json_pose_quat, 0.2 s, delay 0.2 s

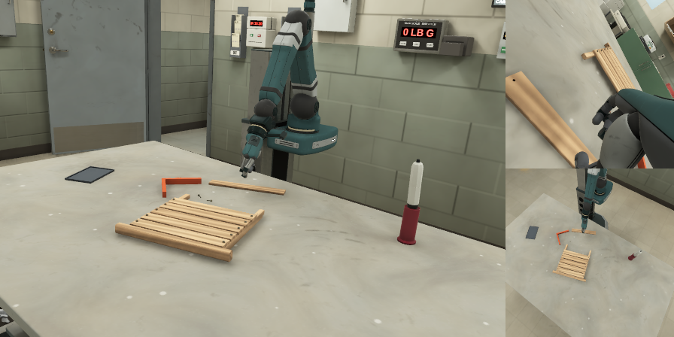R 131 -458 43, -19 -7 -98, 40 -92 -1, 30, tips 16 16 107, 16 77 108, 6 44 74. Base. Camera 977 -1580 501, -57 77 -29, 79 60 6
{"arm": {"position": [0.131, -0.458, 0.043], "rotation": [0.018, 0.974, 0.202, -0.100], "gripper": 0.030, "thumb": [0.016, 0.016, 0.107], "index": [0.016, 0.077, 0.108], "middle": [0.006, 0.044, 0.074]}, "base": [0.000, 0.000, 0.000]}

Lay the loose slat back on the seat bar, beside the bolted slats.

{"arm": {"position": [0.132, -0.459, 0.015], "rotation": [0.018, 0.974, 0.202, -0.101], "index": [0.015, 0.078, 0.108]}}
